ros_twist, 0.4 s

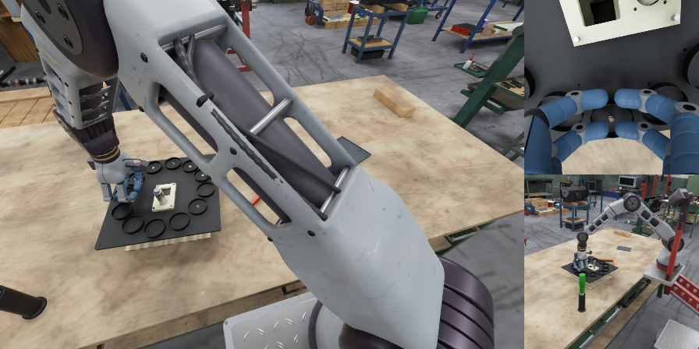R 773 431 97, 2 7 -100, -96 27 0, 5, tips 19 -11 131, 18 11 131, -18 11 131, -18 -11 130. Base. Head -16 48. Camera 290 168 614, 64 -18 -74, -27 -96 0

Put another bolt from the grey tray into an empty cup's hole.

twist: {linear: {x: 0.000, y: -0.001, z: 0.023}, angular: {x: 0.00, y: 0.00, z: 0.00}}
gripper: {position: 0.005}
thumb: {thumb_x: 0.000, thumb_y: 0.000, thumb_z: 0.000}
index: {index_x: 0.000, index_y: 0.000, index_z: 0.000}
middle: {middle_x: 0.000, middle_y: 0.000, middle_z: 0.000}
ring: {ring_x: 0.000, ring_y: 0.000, ring_z: 0.000}
cmd_vel: {linear: {x: 0.000, y: 0.000}, angular: {z: 0.000}}
head: {pan: 0.00, tilt: 0.00}
